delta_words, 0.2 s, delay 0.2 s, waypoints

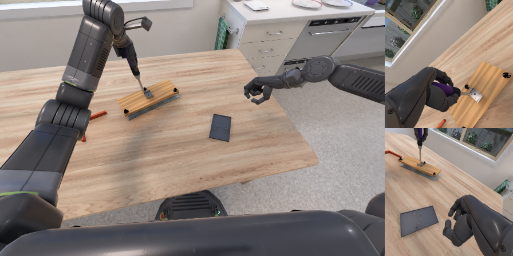R 243 400 387, -27 95 -15, -54 -2 84, 2, tips 17 35 106, 18 59 107, 6 43 74, -10 40 66, -22 39 60. L -251 332 522, -6 99 -8, 26 -6 -96, 21, tips 23 -30 123, 24 -66 125, 5 -66 125, -10 -43 56, -22 -42 51. Base. Head -3 53. Camera 555, 0 85 53, 100 0 0

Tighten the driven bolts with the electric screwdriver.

R right 0 tipaway 0 close 1t500500500i500500500m500500500r500500498l500500499 L up 1 tipaway 0 close 14t499478491i498511497m500507497r500501501l501501501 B500500500
